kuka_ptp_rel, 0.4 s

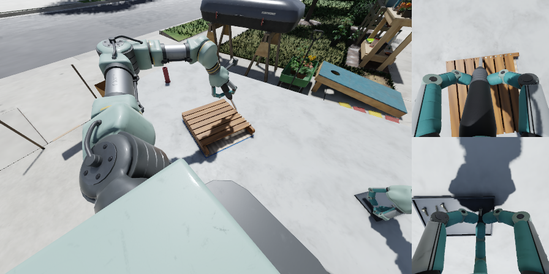R joints 75 23 -80 45 -133 99 50, 648 -260 776, 0 0 -100, -52 86 0, 10, tips 0 -13 133, 11 7 132, -11 7 133. L joints 114 75 -116 98 -105 64 -74, 547 458 959, 50 -15 -86, 13 -96 24, 27, tips 0 21 132, 19 -13 133, -18 -11 132. Torso joints 322. Base. Head 50 50. Camera 76 61 1351, 41 49 -77, 77 -64 0

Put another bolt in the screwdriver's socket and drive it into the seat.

R: PTP_REL {A1 -0.92, A2 -0.12, A3 0.18, A4 -0.29, A5 0.01, A6 -1.05, A7 0.31}
R: GRIP(10.1)
L: GRIP(12.6)
L: SET_index({index_x -1.5, index_y -0.4, index_z -1.5})
